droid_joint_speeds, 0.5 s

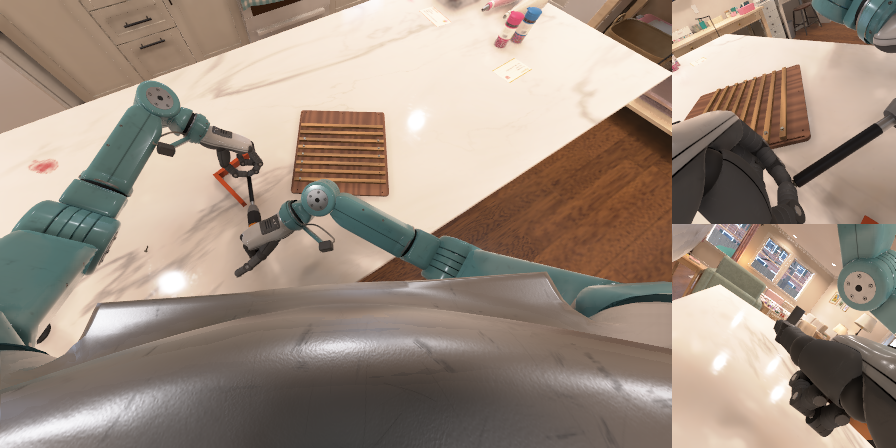R joints 31 2 -58 89 71 -61 -52, 274 172 30, -23 38 -90, -18 89 42, 0, tips 65 95 79, 22 38 59, 5 36 57. L joints 50 31 -36 69 86 -88 -51, 487 199 51, -33 -9 -94, -25 97 0, 0, tips 19 -40 106, 19 -52 108, 6 -45 63. Torso joints 280. Base. Head -4 68. Camera 136 -4 549, 37 -3 -93, -7 -100 0

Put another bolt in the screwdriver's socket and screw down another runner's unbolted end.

[0.00, 0.00, 0.00, 0.00, 0.00, 0.00, 0.00, 1.00, 0.000, 0.000, 0.000, 0.000, 0.000, 0.000, 0.000, 0.000, 0.000, -0.01, -0.01, 0.00, -0.01, 0.01, 0.01, -0.02, 1.00, 0.000, 0.000, 0.000, 0.000, 0.003, -0.003, 0.000, 0.000, 0.000, 0.000, 0.000, 0.000, 0.000, 0.00, 0.00]
